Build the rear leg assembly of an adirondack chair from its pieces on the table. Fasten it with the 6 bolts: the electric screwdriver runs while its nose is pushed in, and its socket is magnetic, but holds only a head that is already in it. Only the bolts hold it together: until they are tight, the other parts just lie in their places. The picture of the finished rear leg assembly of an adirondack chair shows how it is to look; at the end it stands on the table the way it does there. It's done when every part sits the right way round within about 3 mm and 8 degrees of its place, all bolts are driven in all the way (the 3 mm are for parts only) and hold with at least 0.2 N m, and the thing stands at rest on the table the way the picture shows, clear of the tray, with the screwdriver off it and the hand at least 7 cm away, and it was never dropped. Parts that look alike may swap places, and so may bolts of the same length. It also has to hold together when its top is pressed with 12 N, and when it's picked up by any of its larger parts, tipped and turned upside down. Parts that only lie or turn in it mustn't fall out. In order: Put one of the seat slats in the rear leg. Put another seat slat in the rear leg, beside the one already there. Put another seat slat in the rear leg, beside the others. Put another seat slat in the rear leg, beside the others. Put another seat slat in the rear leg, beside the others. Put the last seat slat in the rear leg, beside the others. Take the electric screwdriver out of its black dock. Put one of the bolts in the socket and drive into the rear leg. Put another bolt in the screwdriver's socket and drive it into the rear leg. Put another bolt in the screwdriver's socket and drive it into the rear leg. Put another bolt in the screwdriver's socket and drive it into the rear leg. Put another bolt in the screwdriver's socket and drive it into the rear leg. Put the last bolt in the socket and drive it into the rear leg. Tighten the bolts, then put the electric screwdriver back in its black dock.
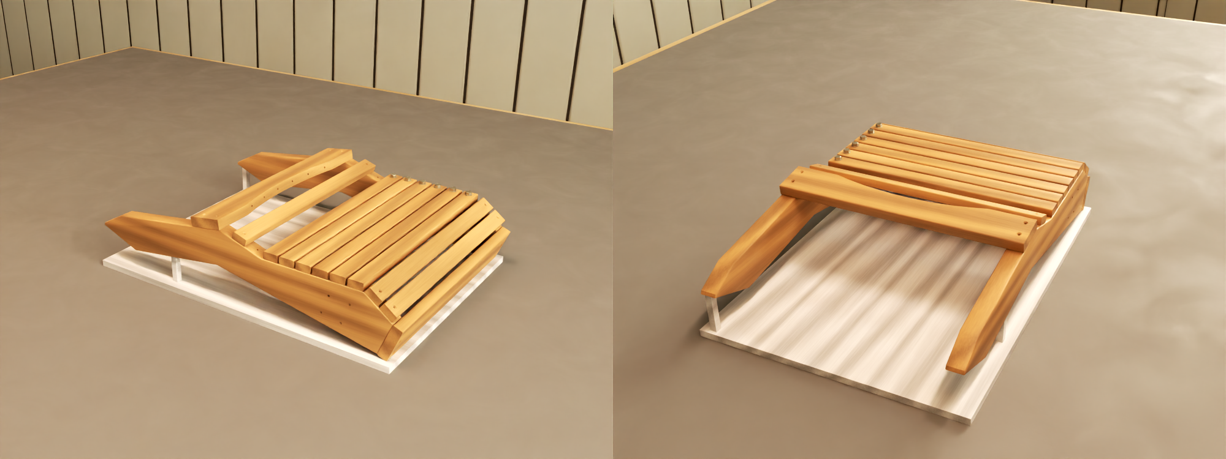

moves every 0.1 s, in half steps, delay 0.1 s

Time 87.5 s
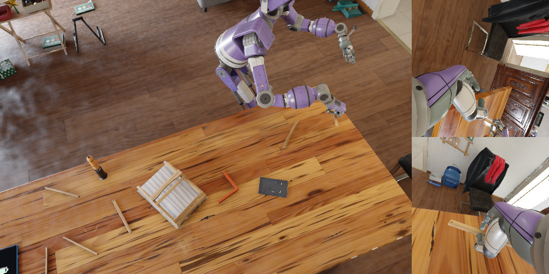C557 R653882519502600501599499484003t518533607i518558608m506545563r490543556e554846520 L694872610486484402453414521012t517472606i517433607m506457574r490460566e621867695

R522488540521504503500 L500502497499498501500
R522488537528514502500
R522488537532518503500
R519490537532520503500
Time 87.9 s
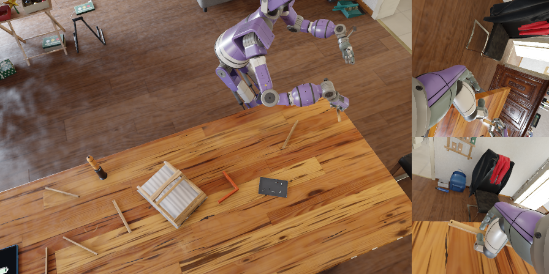C557 R658879529500598520598505479003t518533607i518558608m506545563r490543556e562847523 L694873609487483402454413521012t517472606i517433607m506457574r490460566e620868694

R519490537532520503500
R520492538532522503500
R521492535531520502500
R519492537531520502500
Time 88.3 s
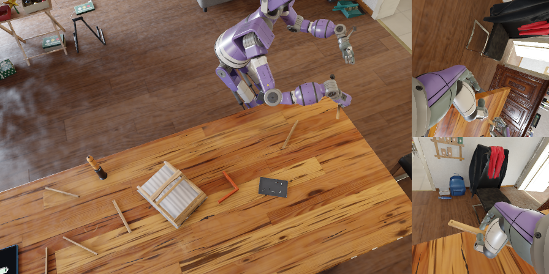C557 R662877536501592539594512468003t518533607i518558608m506545563r490543556e565849526 L694873609487483402454413521012t517472606i517433607m506457574r490460566e620868694

R516492536530520503500
R518492538532522503500e512510513
R519492539532520503500
R519492537531520502500
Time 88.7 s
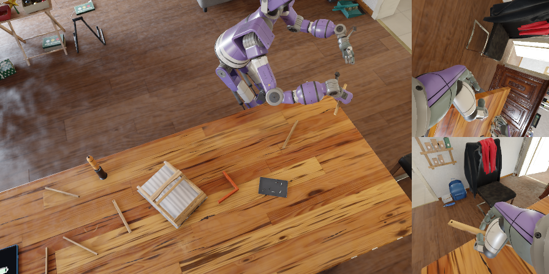C557 R666875545507581558588522459003t518533607i518558608m506545563r490543556e568851529 L694873609487483402454414521012t517472606i517433607m506457574r490460566e621868694

R518492538531520502500
R518492538532520503500
R517492541532520503500
R517494541532522503500
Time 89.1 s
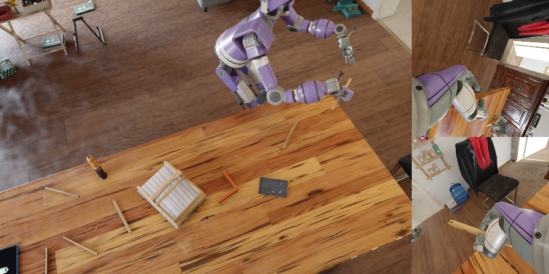C557 R670873553515566574581534453003t518533607i518558608m506545563r490543556e570854533 L694873609487483402454414521012t517472606i517433607m506457574r490460566e621868694

R519494539531522502500
R519494539531520502500
R516494539531520502500
R516492539531520502500
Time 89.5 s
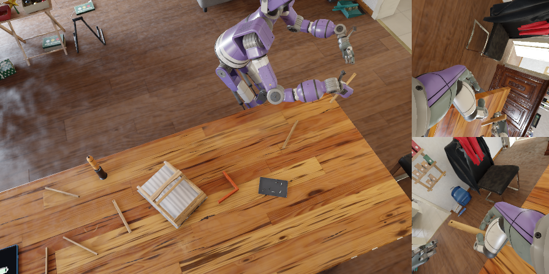C557 R674871562525548584574547451003t518533607i518558608m506545563r490543556e571859538 L694873609487483402454414521012t517472606i517433607m506457574r490460566e621868694

R517494541532520503500
R519492539532520503500
R517494541531520502500
R519492542531520502500
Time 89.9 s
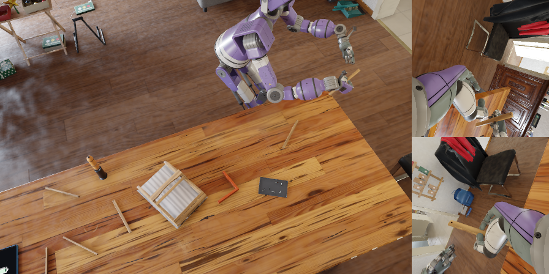C557 R678869570537529588565559453003t518533607i518558608m506545563r490543556e572863545 L694873609487483402454413521012t517472606i517433607m506457574r490460566e621868694

R517494544532520503500t501505497
R516492542532520503500
R517494544532522503500e496520538
R517494544531522502500e496516528
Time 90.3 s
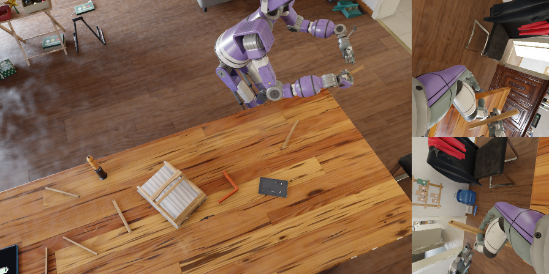C557 R682867579549510587558571459003t518533606i518558608m506545563r490543556e572868554 L694873609487483402454413521012t517472606i517433607m506457574r490460566e621868694

R516494545531520502500e496512522
R516494542531520502500i501494497e497510521
R517492544531520502500e500510524
R516494545532520503500e501510528
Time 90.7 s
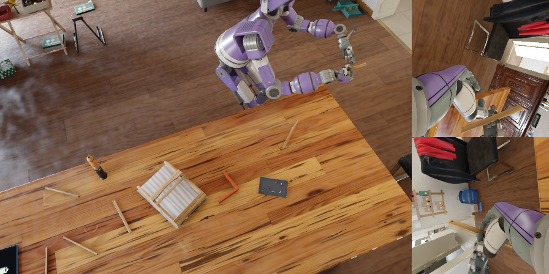C557 R686865587561492579551580468003t518533606i518558608m506545563r490543556e572871559 L694873609487483402454414521012t517472606i517433607m506457574r490460566e621868694

R516492542530520503500e503508527
R514494533524516503500e503504519
R510498523515510502500
R504498510e501500501
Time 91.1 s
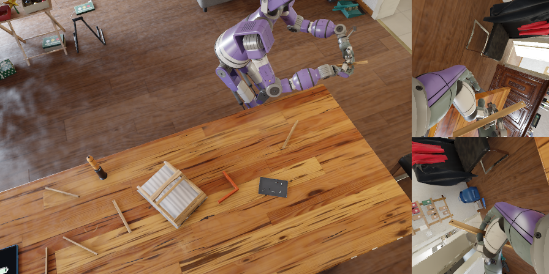C557 R690863595571479568546586478003t518533606i518558608m506545563r490543556e572872564 L694873609487483402454414521012t517472606i517433607m506457574r490460566e621868694

hold
hold
R500500500
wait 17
Rt500505498
hold
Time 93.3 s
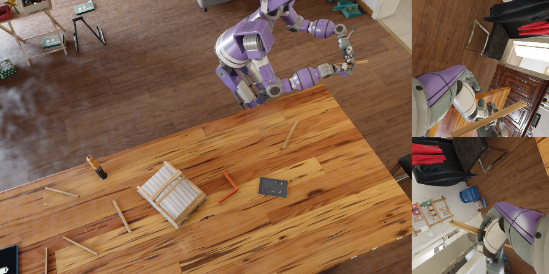C557 R690863596571479567546586479003t518533606i518558608m506545563r490543556e572872564 L694873609487483402454414521012t517472606i517433607m506457574r490460566e621868694

L499498499
L493492493501500501500
L487486482
Ri501495497 L479478470503500503500
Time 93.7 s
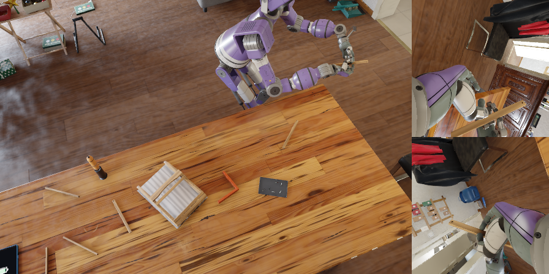C557 R690863596571479567546586479003t518533607i518558608m506545563r490543556e572872564 L694872609487483402455413521012t517472606i517433607m506457574r490460566e621868694

L471472461504502504500
L470470457
L473476460504502502500
L478486466
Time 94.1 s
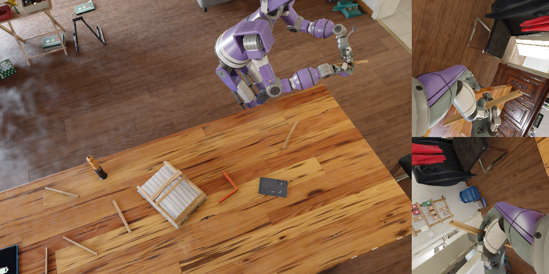C557 R690863596571479567546586479003t518533607i518558608m506545563r490543556e572872564 L688867602487485402457412519012t517472606i517433607m506457574r490460566e621868693

L485492471501500501500
L489498478
Rt500505497 L493500483
hold
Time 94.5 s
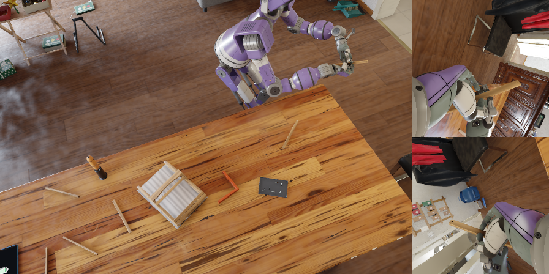C557 R690863596571479567546586479003t518533607i518558608m506545563r490543556e572872564 L685865595487486402458411518012t517472606i517433607m506457574r490460566e621869690

hold
hold
Ri501494497
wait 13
L499500499
L496500496499500499500
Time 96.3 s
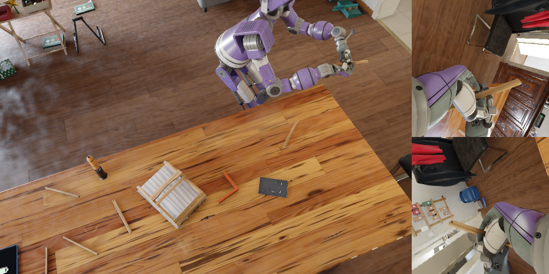C557 R690863596571479567546586479003t518533606i518558608m506545563r490543556e572872564 L684865594487486402458411518012t517472606i517433607m506457574r490460566e621869690

L495500494
hold
hold
hold
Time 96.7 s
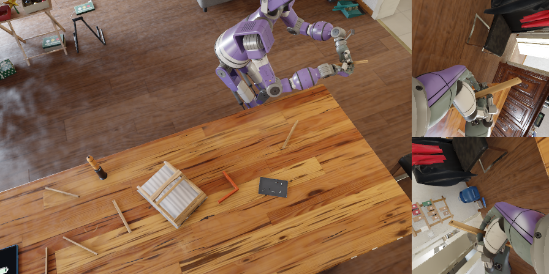C557 R690863596571479567546586479003t518533606i518558608m506545563r490543556e572872564 L684865594487486402457412519012t517472606i517433607m506457574r490460566e621869690

hold
Lt500499500
Lt500495500i500504501
hold
Li500505500
Li501506500
Lt500499500
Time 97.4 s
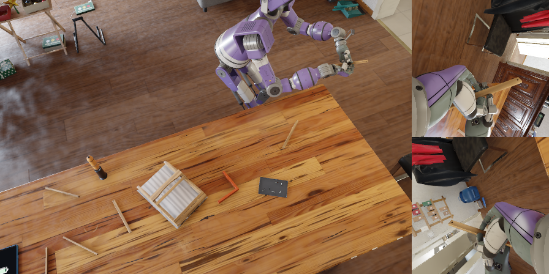C557 R690863596571479567546586479003t518533606i518558608m506545563r490543556e572872564 L684865594487486402457412519006t517468607i518437608m506457574r490460566e621869690

Lt500498500
Lt500501499i500501499
Lt501498498i501504497m500500499r500500498
Lt501495497i501506496m500500497r500500497
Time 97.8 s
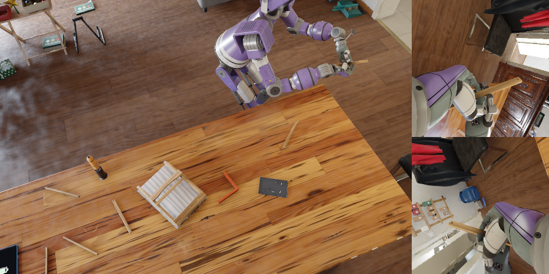C557 R690863596571479567546586479003t518533606i518558608m506545563r490543556e572872564 L684865594487486402457412519004t517468606i518441608m506457574r490460566e621869690

Lt501494497i501507496
Lt500493497i501507497m500500497r500500497
Lm500500497r500500497
Lm500500497
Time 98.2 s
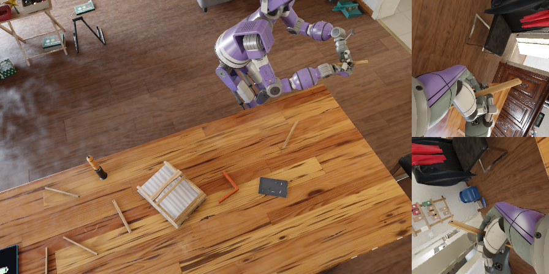C557 R690863596571479567546586479003t518533606i518558608m506545563r490543556e572872564 L684865594487486402457412519002t518466605i518442607m506457570r490460562e621869690

Li501507497m500500497r500500497
Lm500500497
Rt500504498i501496498 Lm500500497r500499497
Rt500501499i500499499 Lm500500497r500499497
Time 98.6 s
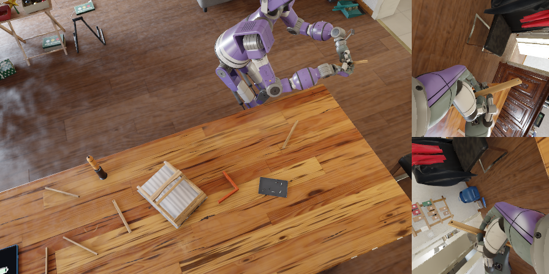C557 R690863596571479567546586479003t518533606i518558608m506545563r490543556e572872564 L684865594487486402457412519001t517466606i518442607m506457567r490460559e621869690

Rt500499500i500501500
Rt500498500i500502500 Lm500499498r500499498
Rt500497501i500502500
Rt500497500i500503500 Lr500498499
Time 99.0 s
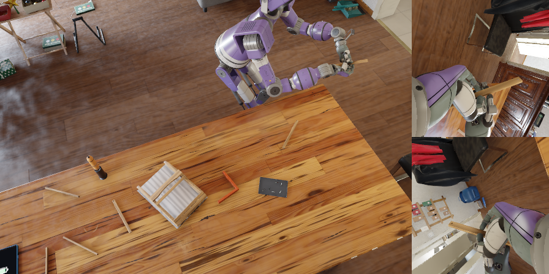C557 R690863596571479567546586479006t518532607i518560608m506545563r490543556e572872564 L684865594487486402457412519002t517466605i518442608m506456563r490458556e621869690

Rt500494500i499507500m500499503r500499503 Lm500499499
Rt500496500m500498507r500499505
Rm500498507r500499505
Rm500499507r500499505
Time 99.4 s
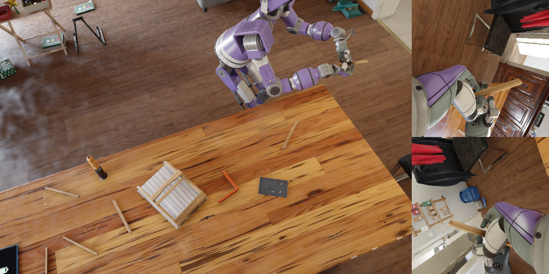C557 R690863596571479567546586479013t518527607i517566608m506543567r490542559e572872564 L684865594487486402457412519002t517466605i518442608m506455563r490457556e621869690

Rm500500505r500499505
Rr500499504
Rm500501502r500499503
hold
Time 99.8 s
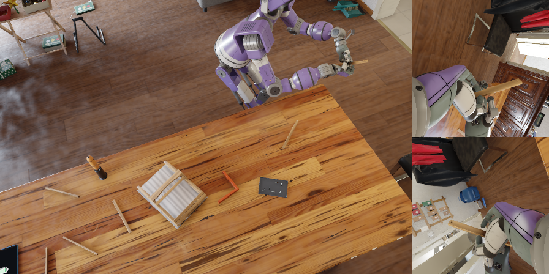C557 R690863596571479567546586479013t518527607i517567608m506543573r490540565e572872564 L684865594487486402457412519002t517466605i518442608m506455563r490457556e621869690

Li502508496
hold
hold
Li501508496
Lt501495498
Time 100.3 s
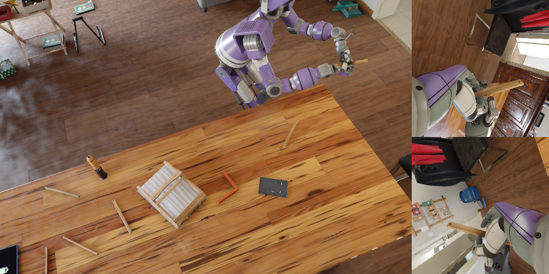C557 R690863596571479567546586479014t518527607i517567608m506544574r490540566e572872564 L684865594487486402457412519002t517466605i519442608m506455563r490457556e621869690

hold
hold
hold
hold
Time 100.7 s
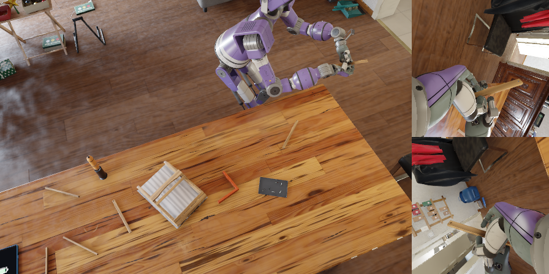C557 R690863596571479567546586479014t518527607i517567608m506544574r490540566e572872564 L684865594487486402457412519002t518466606i519442608m506455563r490457556e621869690

hold
Li501507497
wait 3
Lt501495498
Lt501496498
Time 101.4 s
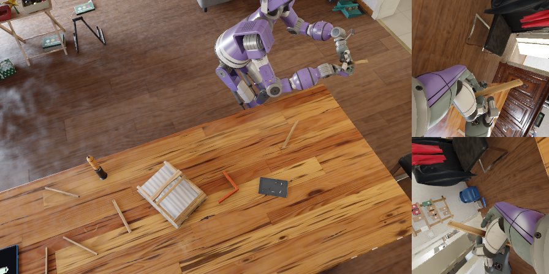C557 R690863596571479567546586479014t518527607i517567608m506544574r490540566e572872564 L684865594487486402457412519002t518466606i519442608m506455563r490457556e621869690

hold
Li501506496
hold
hold
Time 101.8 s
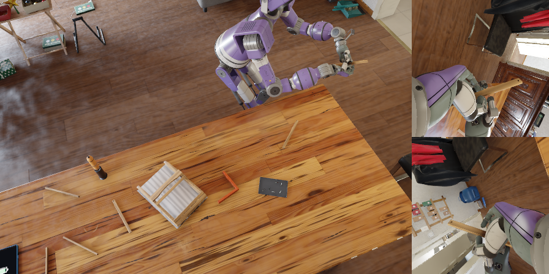C557 R690863596571479567546586479014t518527607i517567608m506544574r490540566e572872564 L684865594487486402457412519002t518466606i519442608m506455563r490457556e621869690

hold
Lt500495498i501507497
Lt500494497i501508496
hold
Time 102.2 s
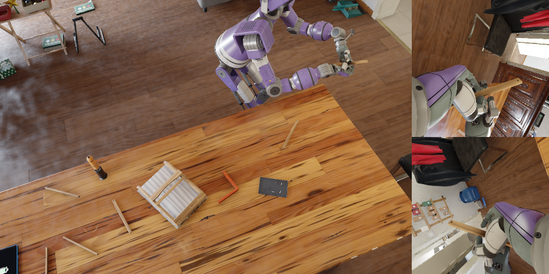C557 R690863596571479567546586479014t518527607i517567608m506544574r490540566e572872564 L684865594487486402457412519002t518466606i519442608m506455563r490457556e621869690

hold
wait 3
Lt500495498
Li501507496
hold
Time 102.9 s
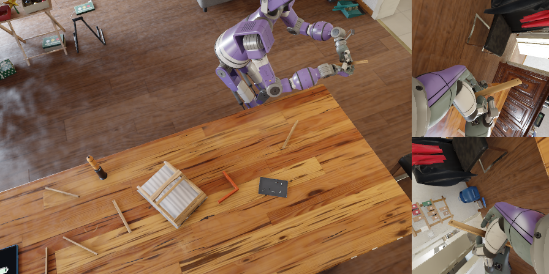C557 R690863596571479567546586479014t518527607i517567608m506544574r490540566e572872564 L684865594487486402457412519002t518466606i518442608m506455563r490457556e621869690

R500500497 L501500501
R496500490e492498485 L505500509
R490500480499500499500 L509500519
R482500468493496498500e486490457 L510502523500502497500
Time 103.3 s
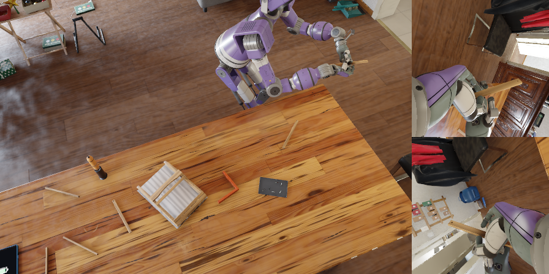C557 R690863595571479567545586479014t518527607i517567608m506544574r490540566e572872563 L684865594487486402457412519002t518466606i518442608m506455563r490457556e621869690

R477500456486490499500 L508504525499506493500
R472496445476484500500 L500510518501514486500
R468492443470480500500 L494516511503520479500
R465488446466480498500 L488518505502524472500
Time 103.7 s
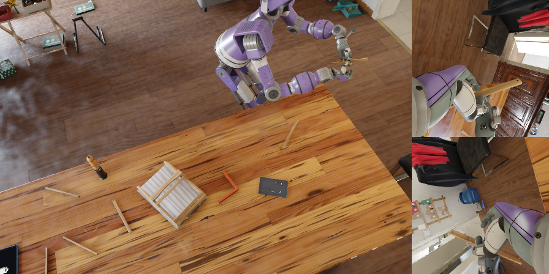C557 R684862585566487574548583472014t518527607i517567608m506544574r490540566e568867548 L685867599479487403452415522002t518466606i518442607m506455563r490457556e622868693

R466486456469480498500 L486518502502526472500
R464484457469480498500 L484518503503526470500
R466482456469480498500 L484518503503526470500
R467484457467480500500 L484518503500526470500
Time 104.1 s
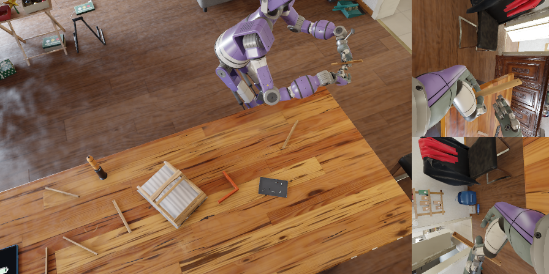C557 R677860577556502583553576462014t518527607i517567608m506544574r490540566e565862539 L682870600462494408442424529002t518466606i518442607m506455563r490457556e623867693

R467482457466478498500 L484518501500526470500
R466484458467478500500 L484518501502526472500
R466484458469480498500 L483518502503526470500
R467484460469480498500 L483518502503526470500
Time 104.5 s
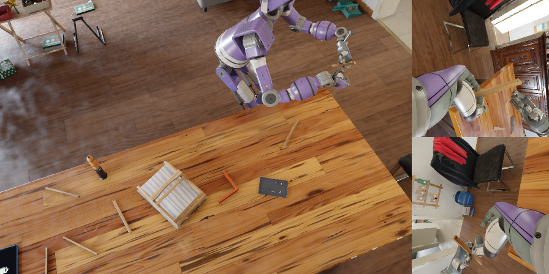C557 R669858567543524587560564453014t518527607i517567608m506544574r490540566e561853528 L677875601444506417433438541002t518466606i518442607m506455563r490457556e625866692

R467484460467480500500 L483518502502526472500
R466482458467480500500 L484516501502526472500
R465484461469480498500 L483516499502524472500
R464484460468478497500 L482516500502526469500
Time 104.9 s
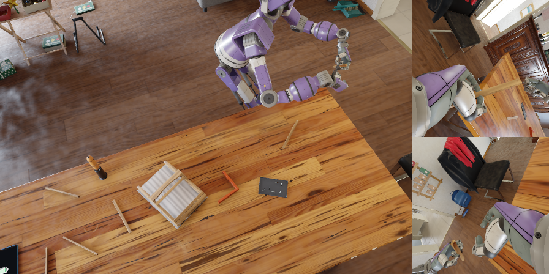C557 R662855559531543585568552448014t518527607i517567608m506544574r490540566e558846521 L674879601433520429430452553002t517466606i518442607m506455563r490457556e627865690

R465484461467478500500 L480518502503526470500
R465482461467480500500 L482518500502524472500i501507497
R465482461467480500500 L480518502502526472500
R465484461469480498500 L480516502502526472500
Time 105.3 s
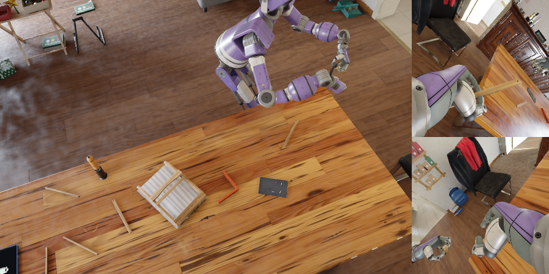C557 R655853551521560577575541448014t518527607i517567608m506544574r490540566e556841518 L670883602427534440431464563002t517466606i518442607m506455563r490457556e627865690

R467484463469480498500 L482516500503526470500
R465484461467480500500 L480518499502526469500
R465486461467480500500 L477516499500526470500t501496498
R465488461469480498500 L479516500502524472500i501506497
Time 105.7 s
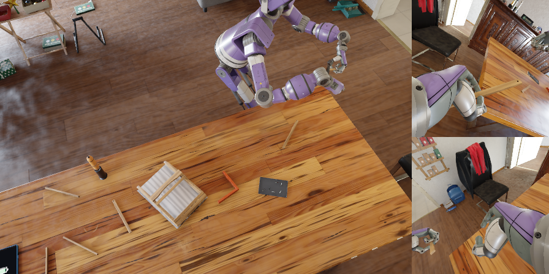C557 R647850543512576564583528451014t518527607i517567608m506544574r490540566e551835514 L666887602426550455438477575002t517466606i518442608m506455563r490457556e628864689

R465486464469480498500e473466484 L480516502502524472500
R464484462467480500500 L479516500503526470500
R464486462467480500500 L479516500503526470500
R464486462467480500500 L479518500503526470500t500496498
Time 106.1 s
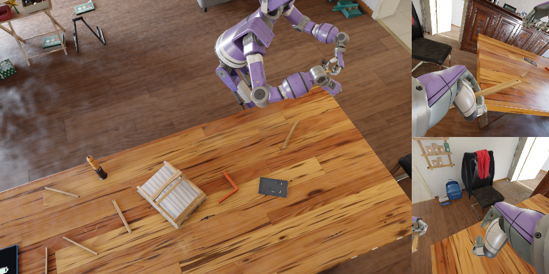C557 R640848535505589546589517458014t518527607i517567608m506544574r490540566e546828511 L661891603431565468449488585002t518466606i518442608m506455563r490457556e629864689

R464486462469480498500 L479518500502526472500
R465486461469480498500 L476518500502526472500
R464486462467480500500 L477518502502526472500
R464486462467480500500 L477518502502526472500
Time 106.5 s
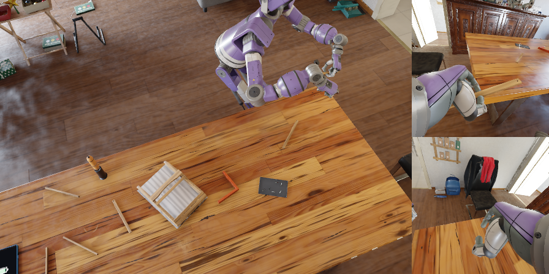C557 R633845526501597526595507469014t518527607i517567608m506544574r490540566e539823509 L657895603442579481463495593002t518466606i518442608m506455563r490457556e629864690

R465488467470482500500 L480516502502524472500
R473492473476486500500 L482514500501520477500
R480492480483488499500 L484512501501514483500
R491496490492494500500 L493506501500508492500
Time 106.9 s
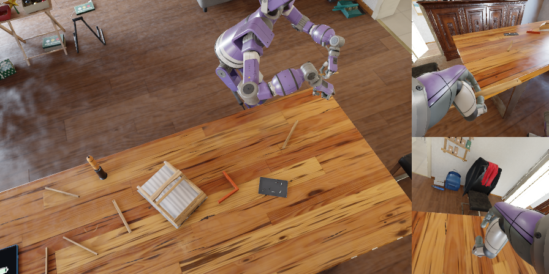C557 R626843518500600504598501480014t518527607i517567608m506544574r490540566e532817508 L654899604455589491479500598002t518466606i518442608m506455563r490457556e628864691

R496500496497498500500
R500500500
hold
hold
